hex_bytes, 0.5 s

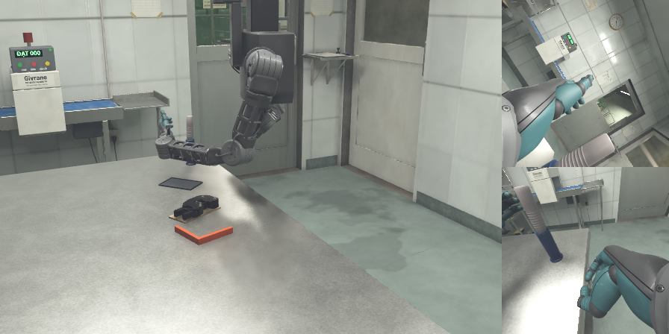R -104 640 2204, -59 76 -26, -24 14 96, 4, tips 18 33 107, 18 60 108, 6 43 74, -10 41 66. L -326 503 2280, 58 -21 79, 81 9 -58, 0, tips 64 -95 80, 23 -80 105, 5 -84 111, -13 -78 106. Base. Camera 700, 0 30 95, 100 1 0

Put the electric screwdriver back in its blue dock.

800800800800800800F5B8008008008008008008008008008008008008017F27E9800800800FFF800800800800800800800800800800800800800800800
